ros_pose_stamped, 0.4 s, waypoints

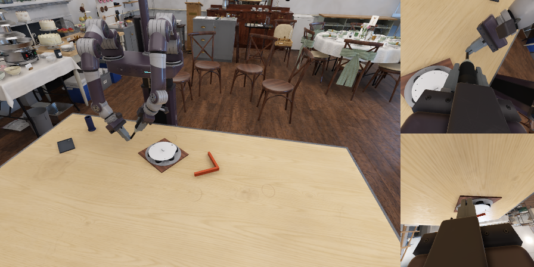R 424 29 69, 7 58 -81, -99 12 0, 2. L 437 124 181, -8 -58 -81, -84 -40 37, 37. Base. Camera 1240 593 782, -79 -15 -59, -20 98 2
right_pose: {position: {x: 0.4244, y: 0.0291, z: 0.0691}, orientation: {x: -0.630, y: 0.713, z: 0.205, w: 0.230}}
right_gripper: {position: 0.0019}
left_pose: {position: {x: 0.4374, y: 0.1239, z: 0.1812}, orientation: {x: 0.830, y: -0.466, z: 0.114, w: 0.284}}
left_gripper: {position: 0.0372}
base: {forward: 0.0000, left: 0.0000, turn_left: 0.000}

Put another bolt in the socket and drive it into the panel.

right_pose: {position: {x: 0.4238, y: 0.0297, z: 0.0701}, orientation: {x: -0.630, y: 0.713, z: 0.205, w: 0.230}}
right_gripper: {position: 0.0026}
left_pose: {position: {x: 0.4377, y: 0.1243, z: 0.1820}, orientation: {x: 0.752, y: -0.581, z: 0.158, w: 0.268}}
left_gripper: {position: 0.0277}
base: {forward: 0.0000, left: -0.0003, turn_left: 0.000}
